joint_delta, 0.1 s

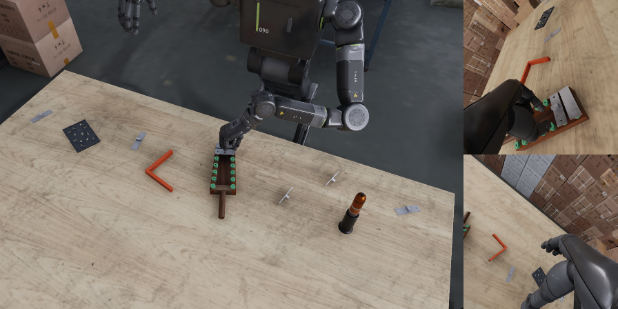R joints 13 116 20 120 -72 72 -143, 354 -340 472, 0 0 -100, 100 0 0, 96, tips 15 -12 123, 21 106 124, 4 106 125, -13 107 122, -28 104 102. L joints 40 23 -61 109 36 -67 5, 408 -26 81, 13 3 -99, -48 88 -4, 8, tips 15 -30 125, 15 -63 126, 6 -43 74, -10 -40 66, -22 -39 59. Torso joints 320. Base. Camera 1194 317 1083, -58 -25 -77, -40 92 1

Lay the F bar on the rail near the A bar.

R500500500500500500500500 L483563548512554530524501t500501500i500499500m500500499r500500500l500500500 B500500500
